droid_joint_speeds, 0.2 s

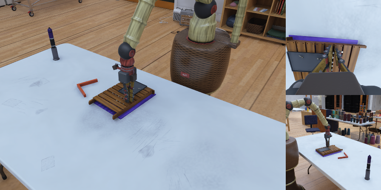R joints 12 30 38 79 0 32 -104, 615 -122 57, 1 0 -100, 100 4 1, 9. Torso joints 255. Base. Camera 1427 565 828, -66 -48 -58, -59 81 0

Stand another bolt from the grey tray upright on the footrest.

[0.00, -0.04, -0.01, 0.02, 0.00, 0.03, 0.05, 0.89, 0.000, 0.000, 0.000, 0.00]
